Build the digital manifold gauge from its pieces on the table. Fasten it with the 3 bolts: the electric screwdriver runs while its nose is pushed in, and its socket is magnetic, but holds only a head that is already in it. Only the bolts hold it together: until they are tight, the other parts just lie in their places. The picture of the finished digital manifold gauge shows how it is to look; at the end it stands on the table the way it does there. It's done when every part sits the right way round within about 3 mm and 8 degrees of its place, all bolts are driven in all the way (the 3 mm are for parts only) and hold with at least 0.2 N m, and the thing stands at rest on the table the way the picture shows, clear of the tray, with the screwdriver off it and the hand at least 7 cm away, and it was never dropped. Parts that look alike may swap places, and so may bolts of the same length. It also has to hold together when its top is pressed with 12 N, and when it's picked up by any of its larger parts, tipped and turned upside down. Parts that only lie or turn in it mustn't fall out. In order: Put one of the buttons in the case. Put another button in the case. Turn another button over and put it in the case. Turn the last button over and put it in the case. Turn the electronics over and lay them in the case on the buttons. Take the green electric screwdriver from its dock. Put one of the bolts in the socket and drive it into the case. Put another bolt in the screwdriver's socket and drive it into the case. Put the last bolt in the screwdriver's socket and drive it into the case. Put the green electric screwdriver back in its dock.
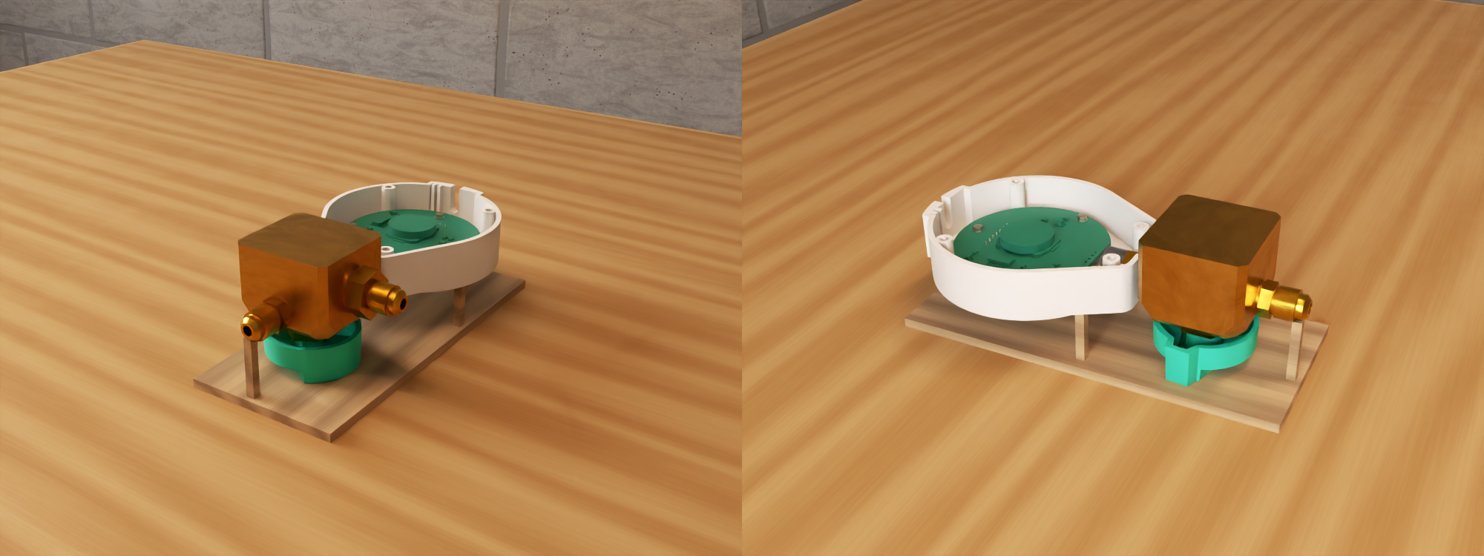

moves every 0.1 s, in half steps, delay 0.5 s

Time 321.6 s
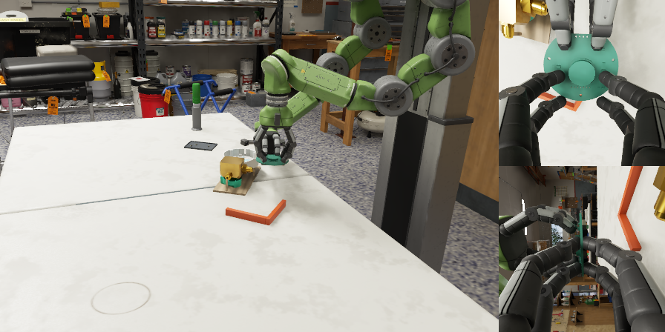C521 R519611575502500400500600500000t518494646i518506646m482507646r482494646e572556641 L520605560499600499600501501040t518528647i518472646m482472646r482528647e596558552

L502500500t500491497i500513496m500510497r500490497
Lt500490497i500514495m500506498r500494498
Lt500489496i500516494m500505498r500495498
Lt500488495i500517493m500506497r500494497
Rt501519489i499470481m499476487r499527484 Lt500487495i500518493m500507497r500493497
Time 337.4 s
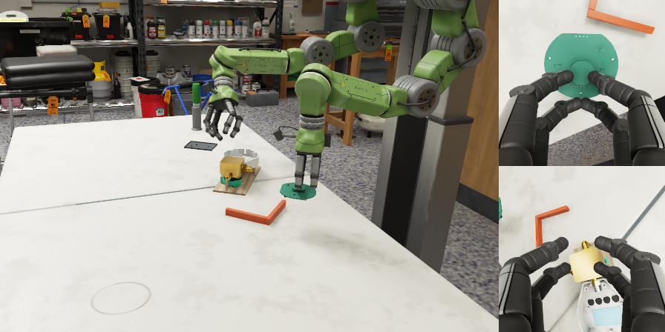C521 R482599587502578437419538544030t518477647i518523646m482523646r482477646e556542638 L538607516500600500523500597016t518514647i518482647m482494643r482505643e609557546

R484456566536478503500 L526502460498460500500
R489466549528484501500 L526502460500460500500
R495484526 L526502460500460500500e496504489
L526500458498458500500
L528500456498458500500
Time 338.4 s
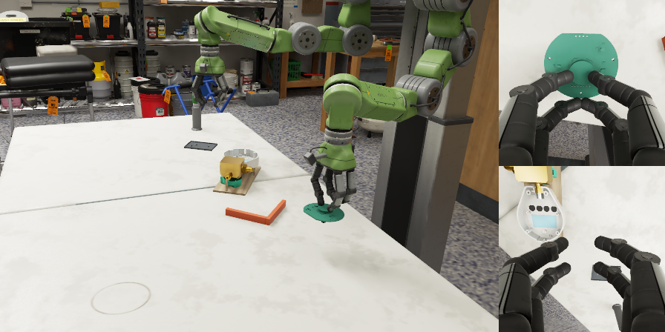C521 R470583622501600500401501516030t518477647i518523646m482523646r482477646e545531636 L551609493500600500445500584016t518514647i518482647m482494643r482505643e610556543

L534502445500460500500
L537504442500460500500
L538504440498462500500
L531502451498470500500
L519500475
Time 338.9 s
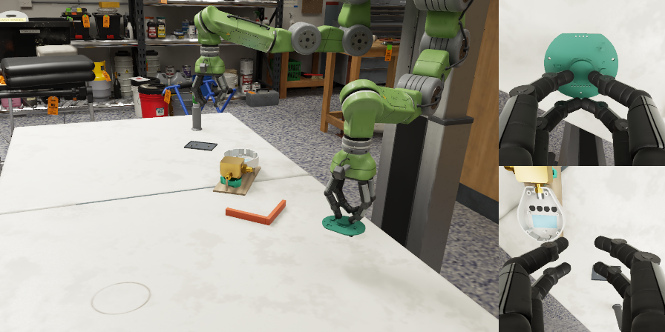C521 R470583622501600500401501516030t518477647i518523646m482523646r482477647e545531636 L558610480501600500418500557016t518514647i518482647m482494643r482505643e609554539

L507498493
L502496502498500500500
hold
hold
hold
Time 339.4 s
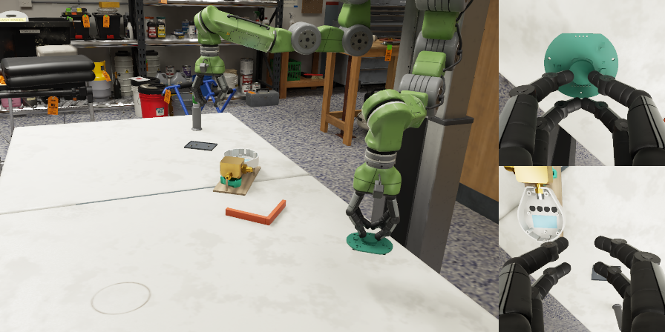C521 R470582622501600500401501516030t518477647i518523646m482523646r482477646e545531636 L566611466501600501404500528016t518514647i518482647m482494643r482505643e607553531

hold
hold
hold
B500497500
B500492500
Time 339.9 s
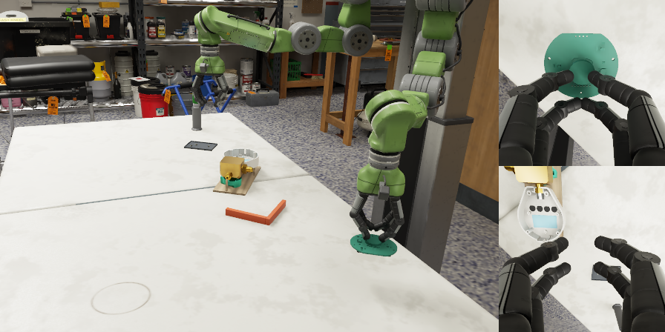C521 R470582622501600500401501516030t518477647i518523646m482523646r482477646e545531636 L568611464501600500403501524016t518514647i518482647m482494643r482505643e607553531

L502498502 B500486500
B500479500
B500473500
B500467500
B500462500
B500456501
B500451501
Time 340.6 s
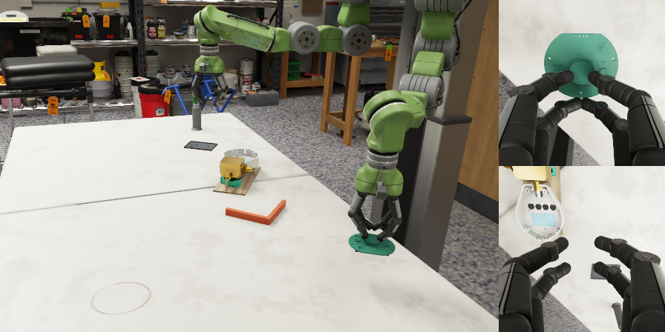C521 R469582624501600500401501516030t518477647i518523646m482523646r482477646e544531638 L567611466501600500403501524016t518514647i518482647m482494643r482505643e606553534

B500447500
B500443500
B500439500
B500436501
B500434501
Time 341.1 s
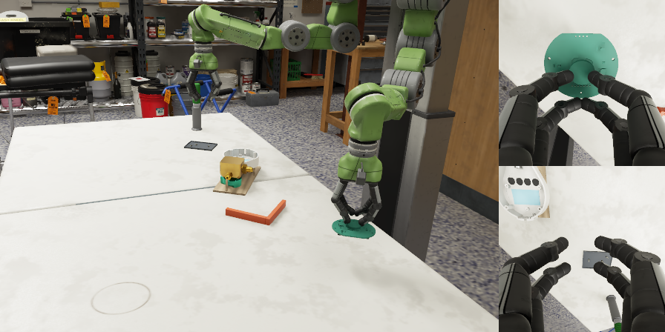C521 R463582640501600500401501516030t518477647i518523646m482523646r482477646e538531655 L561611482501600500403501524016t518514647i518482647m482494643r482505643e599553551

B500432501
B500431500
B500430500
B500430500
B500430500
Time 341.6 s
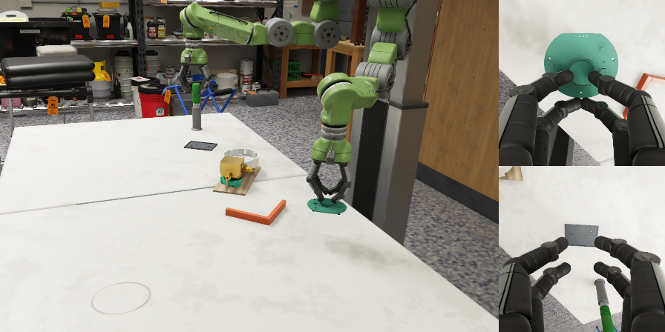C521 R451582670501600500401501516030t518477647i518523646m482523646r482477646e527531684 L550611513501600500403501524016t518514647i518482647m482494643r482505643e588553580

B500432501
B501433501
B500435500
B500438500
B500442500
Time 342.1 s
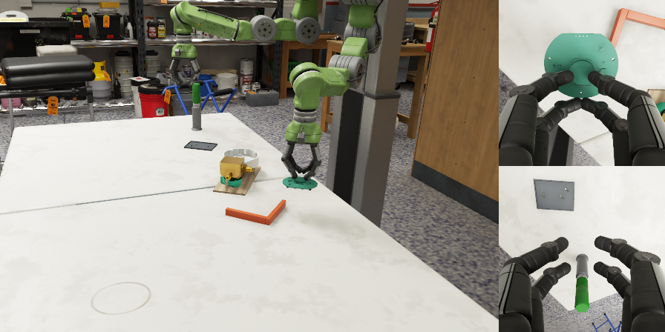C521 R438582705501600500401501516030t518477647i518523646m482523646r482477646e513531718 L537611547501600500403501524016t518514647i518482647m482494643r482505643e575553614

B500444501
B500449501
B500454500
B500459500
B500463500
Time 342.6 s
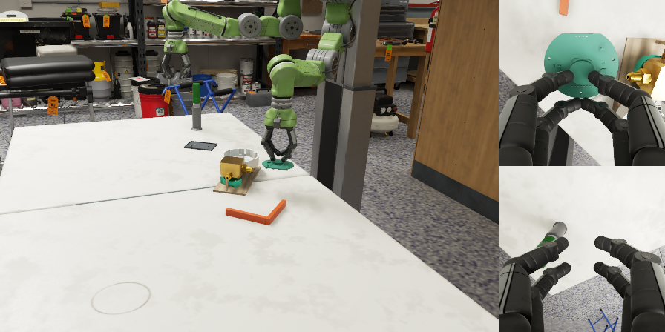C521 R425583738501600499401502516030t518477647i518523646m482523646r482477647e501531751 L524611580501600500403501524016t518514647i518482647m482494643r482505643e563553647

B500470500
B500476500
B500482500
B500488500
hold
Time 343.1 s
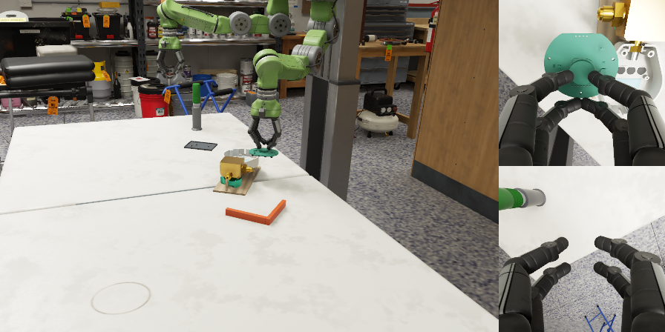C521 R416583762501600499401502515030t518477647i518523646m482523646r482477646e491531776 L515611605501600500403501524016t518514647i518482647m482494643r482505643e554553671

hold
hold
hold
hold
hold
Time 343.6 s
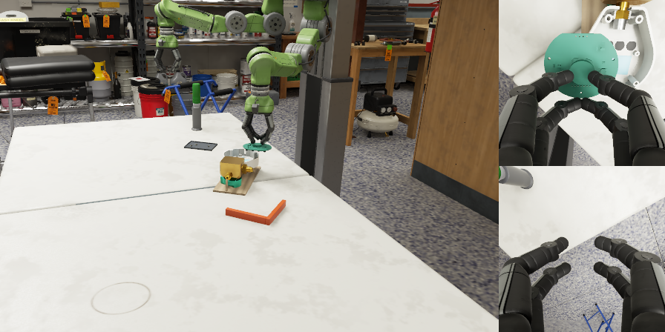C521 R412583773501600499401502515030t518477647i518523646m482523646r482477646e487531787 L510611616501600500403501524016t518514647i518482647m482494643r482505643e549553683

hold
hold
hold
hold
hold
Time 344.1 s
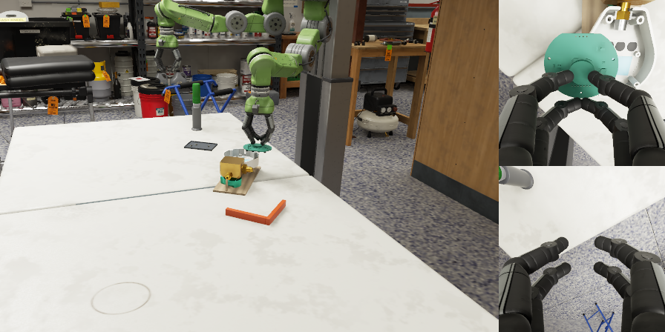C521 R412582773501600500401501515030t518477647i518523646m482523646r482477646e487531787 L511611615501600500403501524016t518514647i518482647m482494643r482505643e549553683

hold
hold
hold
L503498496
L503496484498502502500
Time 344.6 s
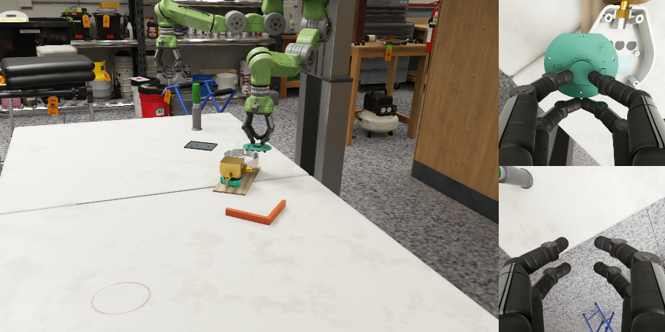C521 R412582773501600500401501515030t518477647i518523646m482523646r482477646e487531787 L511611616501600500403501524016t518514647i518482647m482494643r482505643e549553683

L504496478
hold
hold
L502498502
hold
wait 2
